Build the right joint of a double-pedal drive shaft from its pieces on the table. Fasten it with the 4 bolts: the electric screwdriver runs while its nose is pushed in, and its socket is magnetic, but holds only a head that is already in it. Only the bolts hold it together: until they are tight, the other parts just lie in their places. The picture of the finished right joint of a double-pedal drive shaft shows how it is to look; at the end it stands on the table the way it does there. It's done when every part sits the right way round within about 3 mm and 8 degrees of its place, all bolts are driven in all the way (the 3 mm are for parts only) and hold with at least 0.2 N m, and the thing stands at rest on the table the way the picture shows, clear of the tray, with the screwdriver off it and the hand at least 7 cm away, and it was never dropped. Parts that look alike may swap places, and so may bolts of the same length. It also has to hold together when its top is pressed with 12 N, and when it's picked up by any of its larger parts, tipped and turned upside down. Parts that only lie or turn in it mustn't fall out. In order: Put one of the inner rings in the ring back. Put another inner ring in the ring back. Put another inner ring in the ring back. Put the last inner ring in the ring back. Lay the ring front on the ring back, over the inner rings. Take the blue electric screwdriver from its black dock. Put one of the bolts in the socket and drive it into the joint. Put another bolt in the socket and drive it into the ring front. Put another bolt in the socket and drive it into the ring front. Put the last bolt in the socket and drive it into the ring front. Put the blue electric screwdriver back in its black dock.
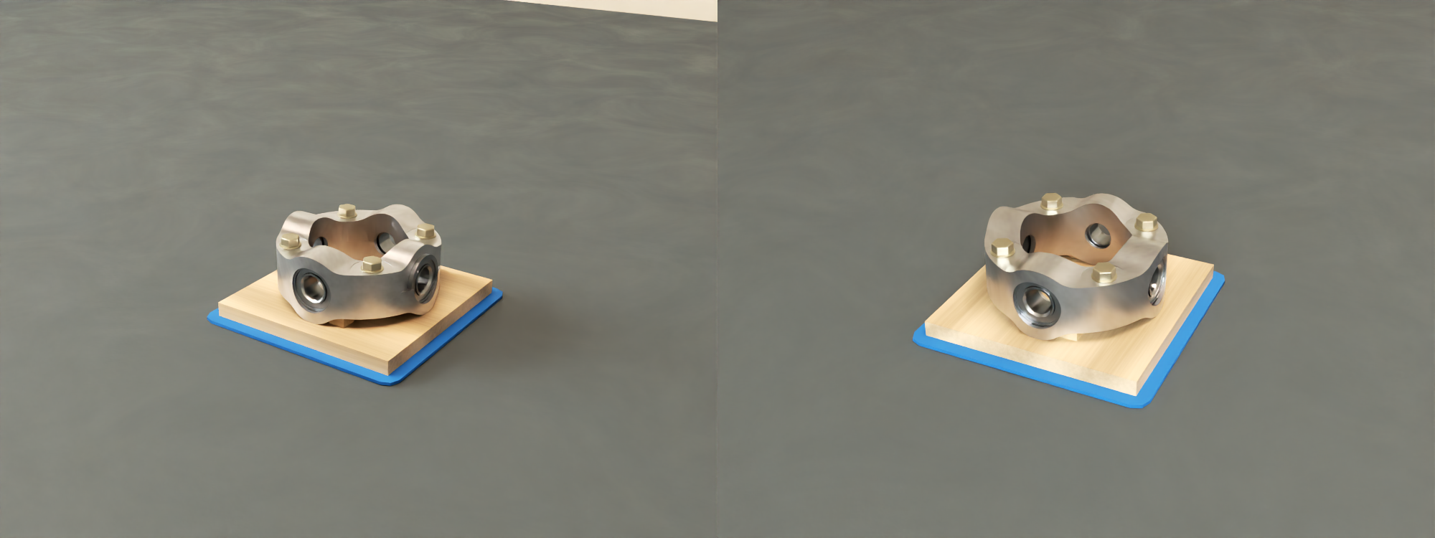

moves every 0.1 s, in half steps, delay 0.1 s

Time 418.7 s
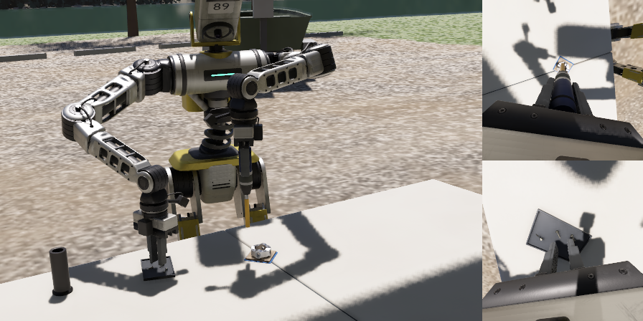C516 R444665593500600499580500441020e390581632 L500612606500600500504500600033e551549656

hold
hold
hold
hold
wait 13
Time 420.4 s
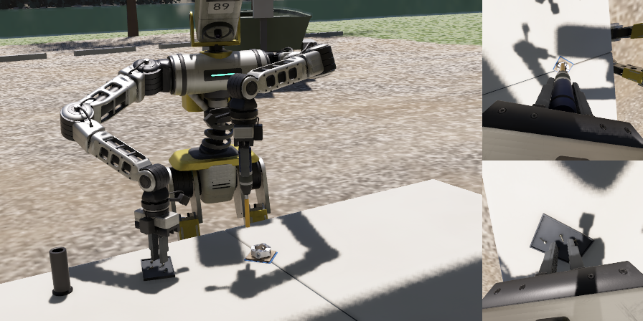C516 R444665594500600499581500441020e390581632 L500612606500600500504500600033e551549656

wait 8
R500500500500500500495
R500504500500504500500
R502510500500506500496
R502514500500506500500
R500518502500506500500
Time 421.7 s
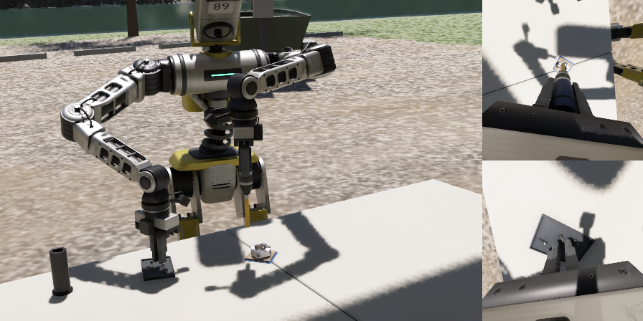C516 R444666594500600499579500439011e390582632 L500612606500600500504500600033e551549656

R500518502
R500514500
R500508500
R500504500
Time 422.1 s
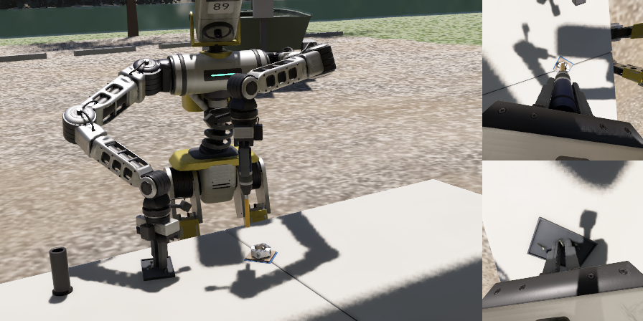C516 R444669594500600499578500437011e391584632 L500612606500600500504500600033e551549656

R500502500500500500489
hold
hold
hold
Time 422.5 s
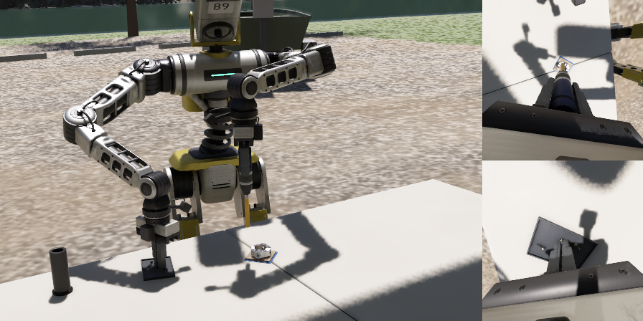C516 R444669594500600499578500437002e391584632 L500612606500600500504500600033e551549656

hold
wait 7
R500498500
R500490500
R504478502502502498500
